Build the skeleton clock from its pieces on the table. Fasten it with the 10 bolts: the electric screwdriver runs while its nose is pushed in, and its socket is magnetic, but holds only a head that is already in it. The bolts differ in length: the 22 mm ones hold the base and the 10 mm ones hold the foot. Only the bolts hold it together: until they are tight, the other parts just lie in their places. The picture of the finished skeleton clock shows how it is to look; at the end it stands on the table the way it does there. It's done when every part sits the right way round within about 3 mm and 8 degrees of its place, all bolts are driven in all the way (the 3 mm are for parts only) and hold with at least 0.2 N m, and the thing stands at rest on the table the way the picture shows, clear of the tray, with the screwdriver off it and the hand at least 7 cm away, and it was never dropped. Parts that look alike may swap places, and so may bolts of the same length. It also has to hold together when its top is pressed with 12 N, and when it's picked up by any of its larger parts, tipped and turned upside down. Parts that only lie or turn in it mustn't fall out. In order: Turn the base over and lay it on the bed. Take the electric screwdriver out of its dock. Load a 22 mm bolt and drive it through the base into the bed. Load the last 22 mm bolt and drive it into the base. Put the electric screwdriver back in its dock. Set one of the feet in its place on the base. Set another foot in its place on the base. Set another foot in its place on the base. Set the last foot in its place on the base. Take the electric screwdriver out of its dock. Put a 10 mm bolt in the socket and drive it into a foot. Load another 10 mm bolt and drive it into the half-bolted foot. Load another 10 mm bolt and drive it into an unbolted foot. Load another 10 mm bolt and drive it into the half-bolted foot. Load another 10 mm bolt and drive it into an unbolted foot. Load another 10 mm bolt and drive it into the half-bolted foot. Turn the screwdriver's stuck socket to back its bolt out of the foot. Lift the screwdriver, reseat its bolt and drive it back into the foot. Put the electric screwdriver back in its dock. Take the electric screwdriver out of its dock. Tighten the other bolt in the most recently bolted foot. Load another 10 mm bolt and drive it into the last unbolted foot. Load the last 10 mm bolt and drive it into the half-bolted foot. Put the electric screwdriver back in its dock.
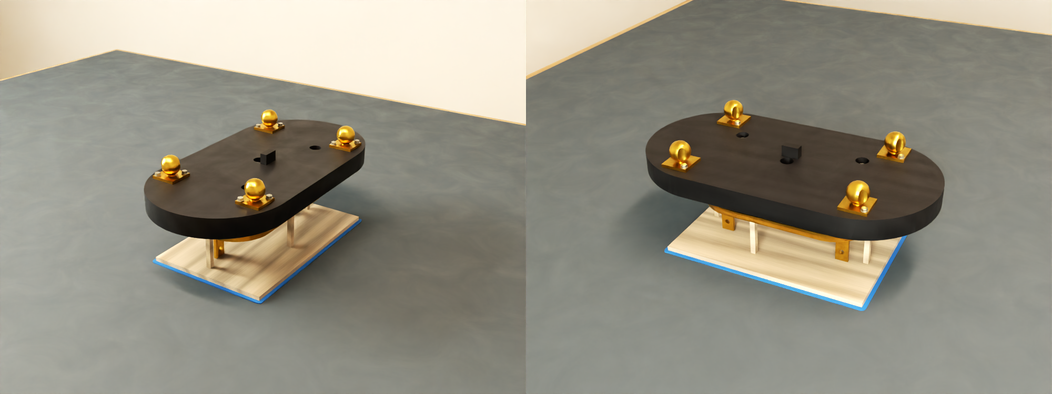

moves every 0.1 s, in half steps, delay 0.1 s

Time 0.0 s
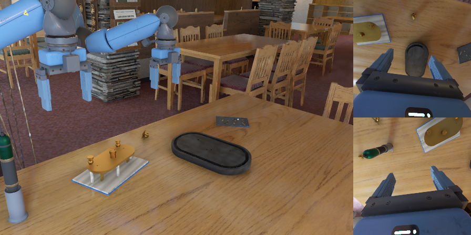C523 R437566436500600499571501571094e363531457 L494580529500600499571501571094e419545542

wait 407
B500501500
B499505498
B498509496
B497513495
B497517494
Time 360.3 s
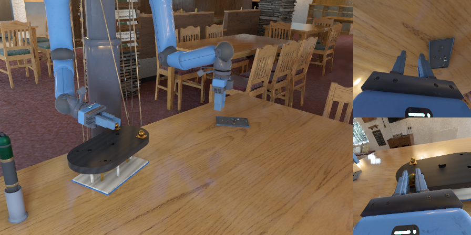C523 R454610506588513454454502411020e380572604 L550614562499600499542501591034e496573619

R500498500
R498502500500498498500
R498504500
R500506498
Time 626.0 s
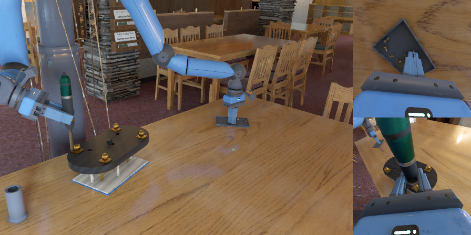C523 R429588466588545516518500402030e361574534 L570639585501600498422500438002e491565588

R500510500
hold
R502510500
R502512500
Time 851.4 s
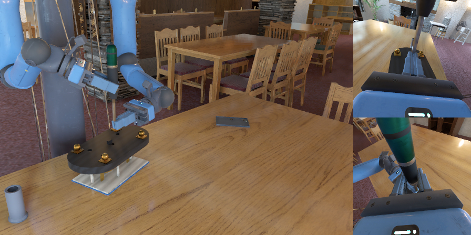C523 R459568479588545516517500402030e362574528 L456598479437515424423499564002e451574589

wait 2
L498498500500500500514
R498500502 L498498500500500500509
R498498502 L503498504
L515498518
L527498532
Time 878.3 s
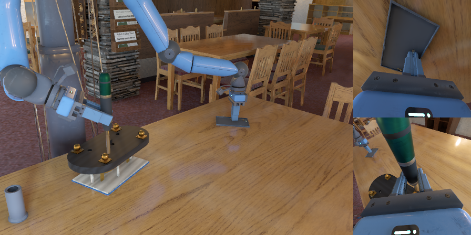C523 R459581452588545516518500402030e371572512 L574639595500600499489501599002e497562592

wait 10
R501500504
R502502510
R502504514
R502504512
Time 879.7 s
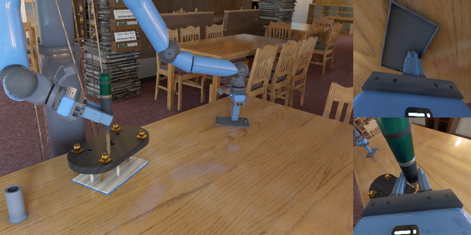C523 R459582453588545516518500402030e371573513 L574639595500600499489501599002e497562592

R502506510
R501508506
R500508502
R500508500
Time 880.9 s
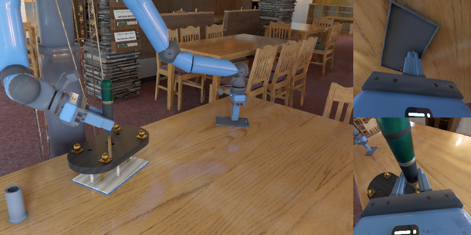C523 R459586455588545516518500402030e370573515 L574639595500600499489501599002e497562592

R500498500
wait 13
R500500500
hold
R502500498
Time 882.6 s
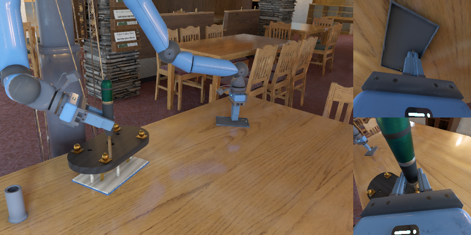C523 R459587455588545516518500402030e370573515 L574639595500600499489501599002e497562592

R502502500
R500502500
hold
hold
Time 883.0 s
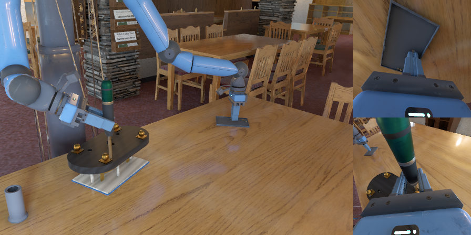C523 R459587455588544516518500402030e370573515 L574639595500600499489501599002e497562592

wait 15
R500502502
R500498502
R500496502
R500496502
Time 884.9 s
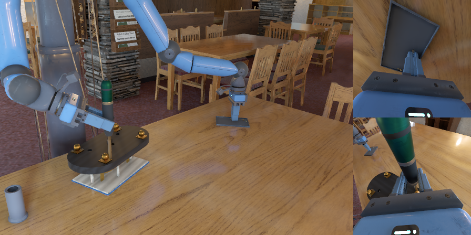C523 R459587455588544516518500402030e369573515 L574639595500600499489501599002e497562592

R500500500
R500502500
hold
hold
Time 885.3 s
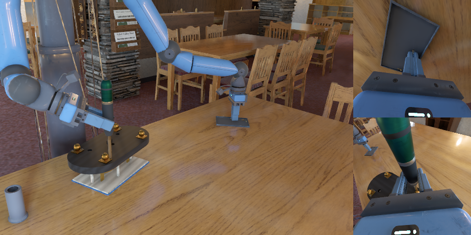C523 R459587455588544516518500402030e369573515 L574639595500600499489501599002e497562592

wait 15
R500502502
R500498502
R502496502
R502496500502500500500
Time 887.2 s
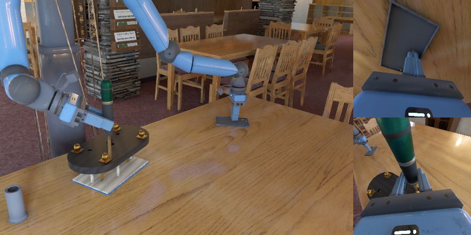C523 R459587455588544516518500402030e369573515 L574639595500600499489501599002e497562592

R502498498
R500502500
hold
R500502502
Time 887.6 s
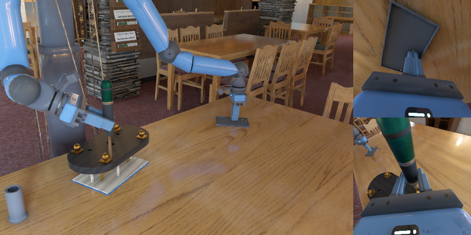C523 R459587455588544516517500402030e369573515 L574639595500600499489501599002e497562592

hold
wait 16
R502498500
R502496500
hold
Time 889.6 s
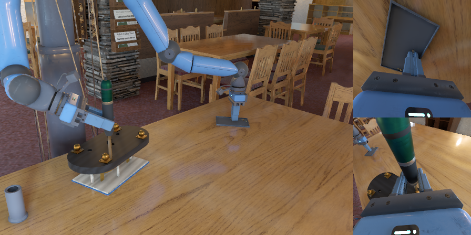C523 R459587455588544516517500402030e369573515 L574639595500600499489501599002e497562592

R500498500
R500500500
R500502500
hold
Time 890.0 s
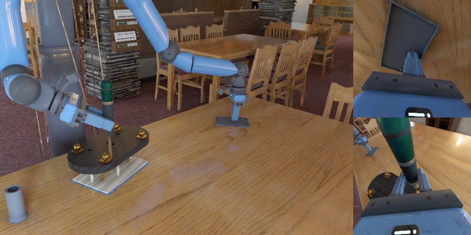C523 R459587455588544516518500402030e369573515 L574639595500600499489501599002e497562592

hold
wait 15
R502500500
R502496500
R502494498
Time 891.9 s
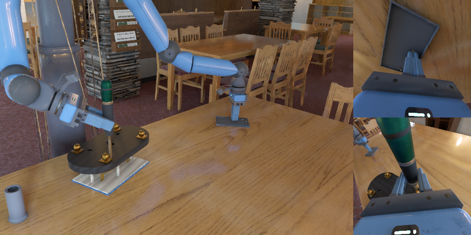C523 R459587455588544516517500402030e369573515 L574639595500600499489501599002e497562592

hold
R500498500
R500502500
R500502500
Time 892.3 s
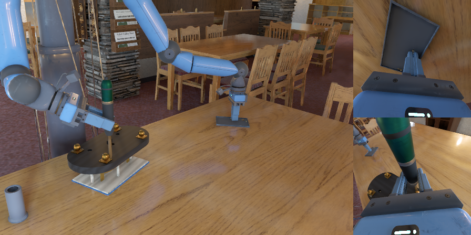C523 R459587455588544516518500402030e370573515 L574639595500600499489501599002e496562592

hold
hold
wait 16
R500496502
R500494502
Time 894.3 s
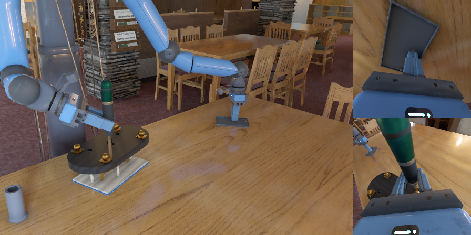C523 R459587455588544516517500402030e370573515 L574639595500600499489501599002e497562592

R502496500
hold
R500500500
R500502500
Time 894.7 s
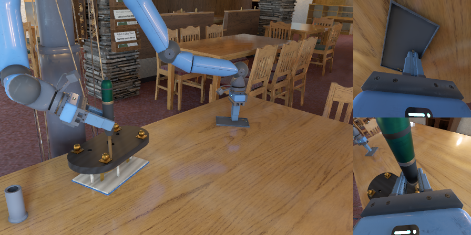C523 R459586455588544516518500402030e370573515 L574639595500600499489501599002e497562592

hold
hold
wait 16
R500496500
R500494500
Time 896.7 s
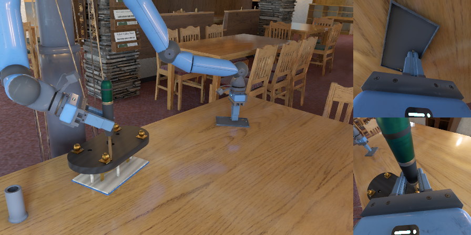C523 R459587455588544516517500402030e370573515 L574639595500600499489501599002e497562592

hold
R500498502
R500502502
R500502500
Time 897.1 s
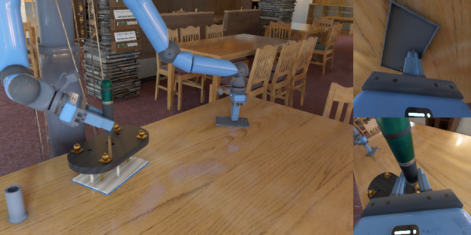C523 R459586455588544516518500402030e370573515 L574639595500600499489501599002e497562592

hold
hold
hold
hold
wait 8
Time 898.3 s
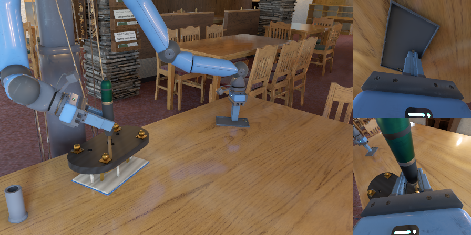C523 R459587455588544516517500402030e369573515 L574639595500600499489501599002e497562592

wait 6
R500496500
R500494498
hold
R500498500
R500502502
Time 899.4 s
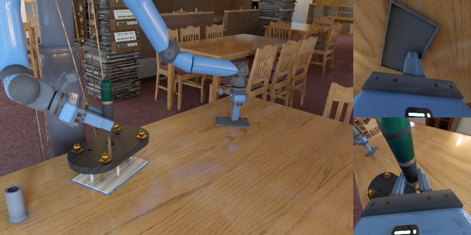C523 R459586455588544516518500402030e370573515 L574639595500600499489501599002e497562592

hold
hold
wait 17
R502496500
R502492500
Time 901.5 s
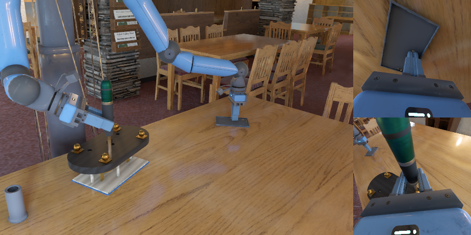C523 R459587455588544516517500402030e369573515 L574639595500600499489501599002e497562592

hold
R500498500
R500502500
R500504500
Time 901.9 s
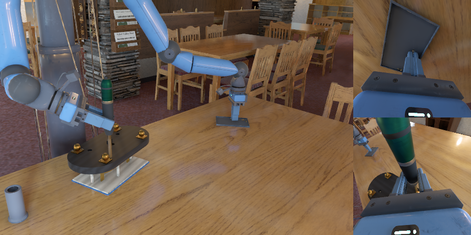C523 R459586455588544516518500402030e370573515 L574639595500600499489501599002e497562592

hold
R500500500
hold
hold
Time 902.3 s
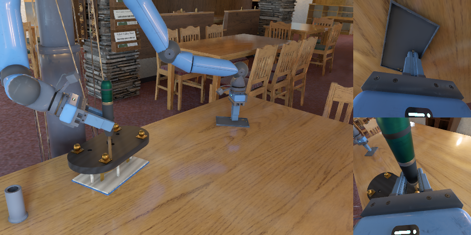C523 R459587455588544516517500402030e370573515 L574639595500600499489501599002e497562592

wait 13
R500502500
R500508500
R500510500
R502510500
R502512500
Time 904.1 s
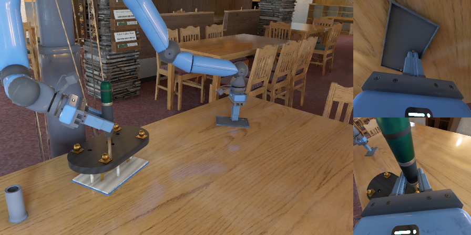C523 R459587455589544516517500402030e369573515 L574639595500600498489502599002e497562592

hold
R502512500
hold
R502514500
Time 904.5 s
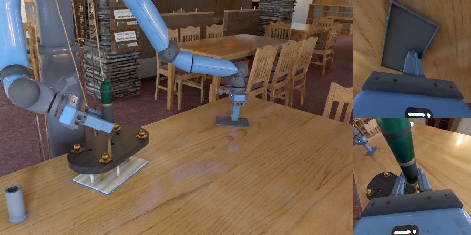C523 R459588455589544516518500402030e370573515 L574639595500600498489502599002e497562592

hold
hold
R502514500
hold
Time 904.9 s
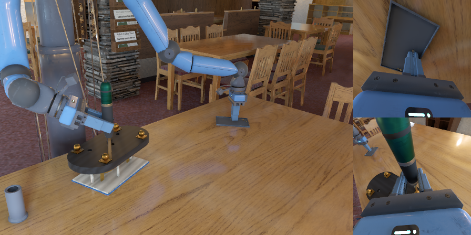C523 R459588455589543516518500402030e370573515 L574639595500600498489502599002e497562592

R502516502
hold
hold
hold
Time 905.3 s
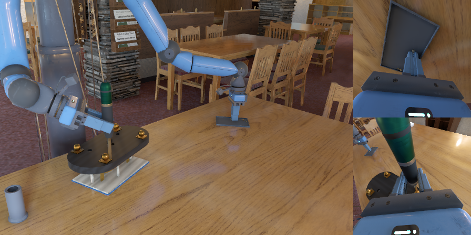C523 R459588455589543516517500402030e369573515 L574639595500600498489502599002e497562592

hold
hold
hold
hold
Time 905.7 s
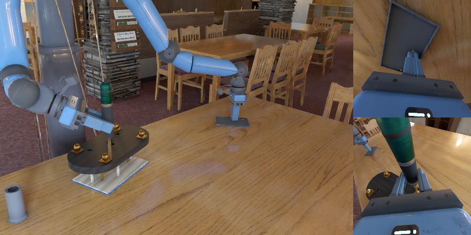C523 R459588455589543516518500402030e369573515 L574639595500600498489502599002e497562592

hold
R502516500
hold
hold
